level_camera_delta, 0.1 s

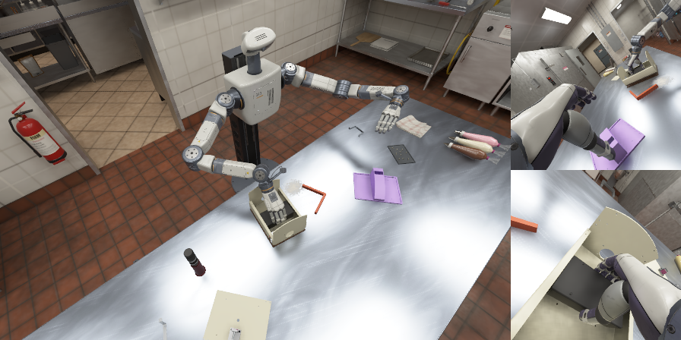R 36 1018 620, 0 100 -1, 49 -1 -87, 74, tips 15 3 124, 21 92 126, 4 92 126, -13 91 122, -27 86 109. L 572 846 977, -34 82 -46, 48 57 67, 96, tips 15 9 124, 21 -102 125, 4 -102 126, -12 -102 122, -27 -99 105. Base. Camera 1075, -5 75 66, 100 7 0

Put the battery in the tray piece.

R500500500500500500484t500496500i500490500m501500500r500501500l500498500 Lt500500500i500500500m500500500l499497498
